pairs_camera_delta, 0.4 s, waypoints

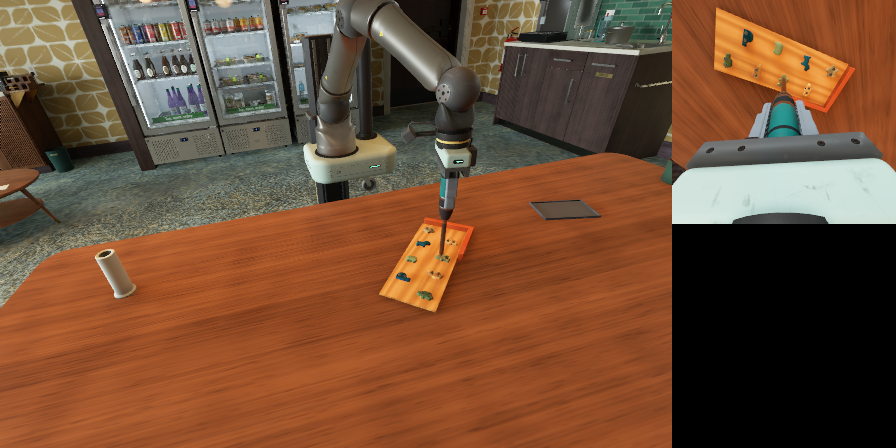R 243 -56 722, 9 85 52, 8 -53 84, 33. Base. Camera 522, -8 -85 -53

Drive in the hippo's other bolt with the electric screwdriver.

position x=+1 y=-1 z=-1 rotation rx=+3.1 ry=+34.2 rz=+21.3 grip=-10
